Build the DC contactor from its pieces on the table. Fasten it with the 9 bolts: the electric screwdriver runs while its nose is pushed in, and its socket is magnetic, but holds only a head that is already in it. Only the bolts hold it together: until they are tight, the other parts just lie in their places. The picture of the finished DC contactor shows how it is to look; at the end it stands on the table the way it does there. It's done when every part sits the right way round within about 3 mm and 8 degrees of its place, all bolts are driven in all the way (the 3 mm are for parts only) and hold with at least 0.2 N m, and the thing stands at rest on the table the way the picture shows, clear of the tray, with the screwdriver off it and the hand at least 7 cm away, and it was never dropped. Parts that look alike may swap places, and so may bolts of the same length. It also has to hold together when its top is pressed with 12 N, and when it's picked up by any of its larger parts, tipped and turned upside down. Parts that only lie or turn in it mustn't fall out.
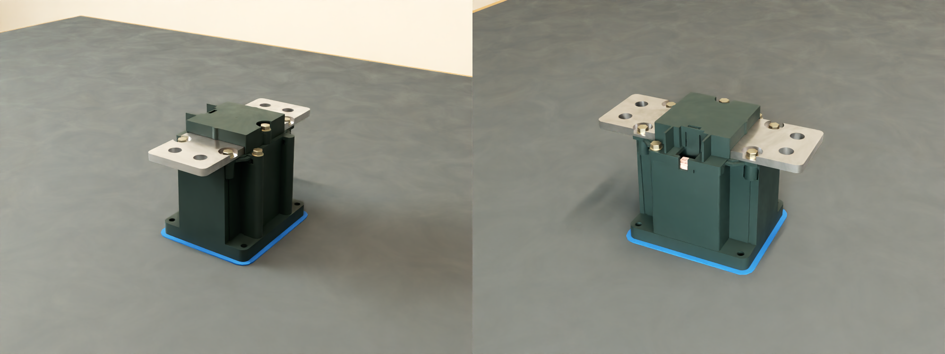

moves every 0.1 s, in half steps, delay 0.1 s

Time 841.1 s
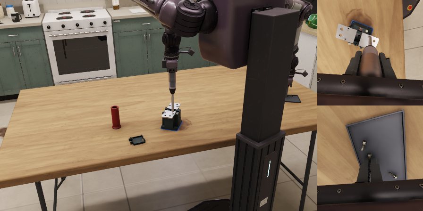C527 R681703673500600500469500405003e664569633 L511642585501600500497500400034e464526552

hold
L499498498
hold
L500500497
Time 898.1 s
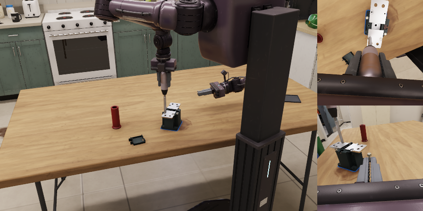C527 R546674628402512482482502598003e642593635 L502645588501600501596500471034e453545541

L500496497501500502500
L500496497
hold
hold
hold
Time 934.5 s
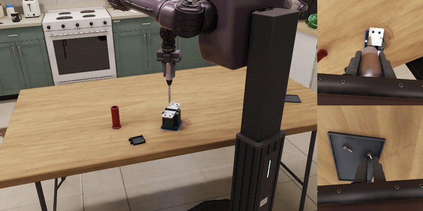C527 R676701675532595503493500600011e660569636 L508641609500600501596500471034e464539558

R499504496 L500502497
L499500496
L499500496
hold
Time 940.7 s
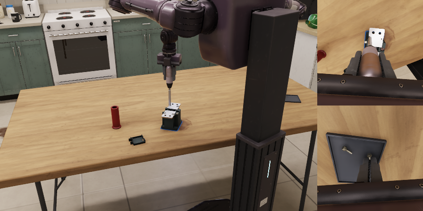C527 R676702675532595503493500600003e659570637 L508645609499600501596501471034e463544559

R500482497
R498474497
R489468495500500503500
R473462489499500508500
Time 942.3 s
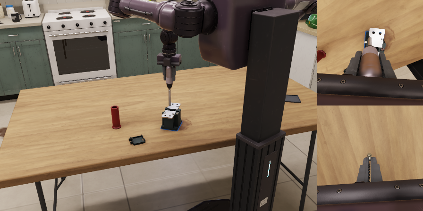C527 R623686655473596493488504599003e672559627 L508646609500600501596501471034e463546558

R400482462496500532500
R403484463494500533500
R403484463497498534500e479514519
R399484461497498534500
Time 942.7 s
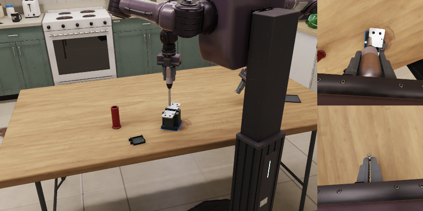C527 R601683647450586489486505599003e670561628 L508646609500600501596501471034e462546558

R396482463497500534500
R399482461496500532500
R403480458496500532500e466534524 L500504497
R404480457497500534500
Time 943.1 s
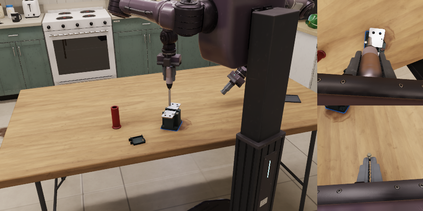C527 R578680639430570486484504599003e665566633 L508646609500600501596501471034e463546558

R406480460497500531500
R416482464498500526500
R428484470498500521500
R442490480499500516500
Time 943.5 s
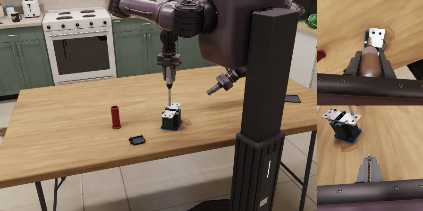C527 R557676631416552485483502599003e657574637 L508646609500600501596501471034e463546558

R458496485500500507500
R474498491500500503500
R485500493
hold
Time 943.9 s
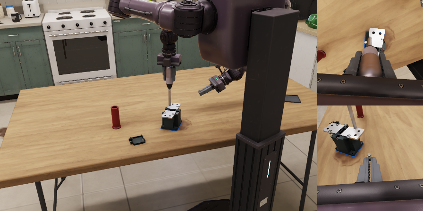C527 R547674628412546484483502599003e652579639 L508646609500600501596501471034e463546558

L499504496
hold
hold
L500504497
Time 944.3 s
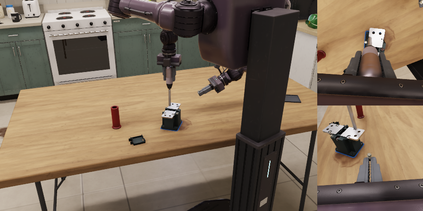C527 R547675628412546484483502599003e651580639 L508646609500600501596501471034e463546558

hold
hold
L499504496
hold
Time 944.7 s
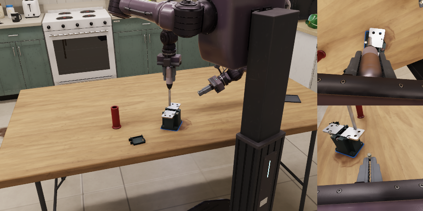C527 R546675628412546484483502599003e651580639 L508646609500600501596501471034e463546558

hold
L500504497
hold
hold
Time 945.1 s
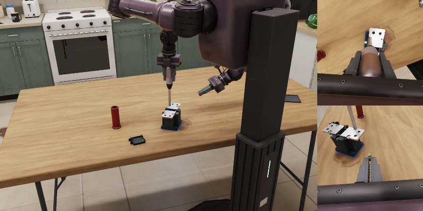C527 R547675628412546484483502599003e651580639 L508646609500600501596501471034e463546558

hold
L499504496
hold
hold
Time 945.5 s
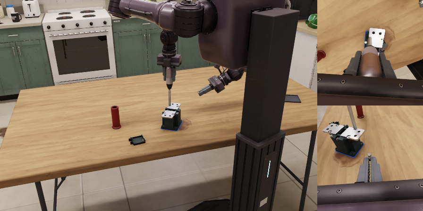C527 R547675628412546484483502599003e651580639 L508646609500600501596501471034e463546558

hold
L500504497
hold
hold
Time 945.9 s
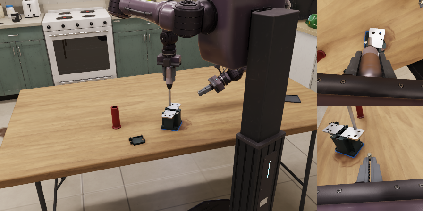C527 R547675628412546484483502599003e651580639 L508646609500600501596501471034e463546558

L499504496
hold
hold
L500504497
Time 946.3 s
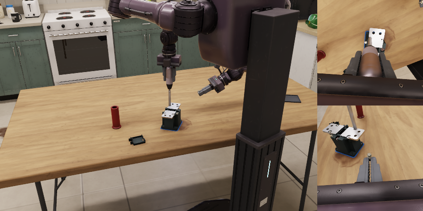C527 R547675628412546484483502599003e651580639 L508647609500600501596501471034e463547558

hold
hold
hold
L499504496
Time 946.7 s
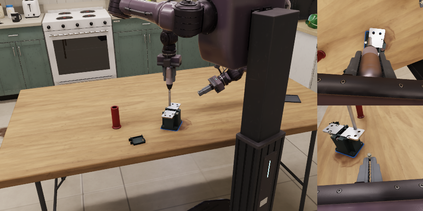C527 R547675628412546484483502599003e651580639 L508647609500600501596501471034e463547559

hold
hold
hold
L500504497
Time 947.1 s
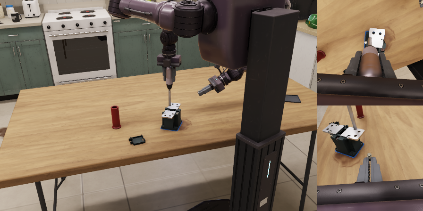C527 R547675628412546484483502599003e651580639 L508647609500600502596501471034e463547558

hold
hold
hold
L499504496
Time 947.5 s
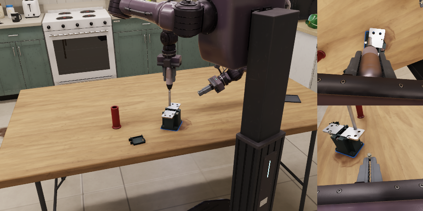C527 R547675628412546484483502599003e651580639 L508647609500600501596501471034e463547559

hold
hold
hold
L500504497
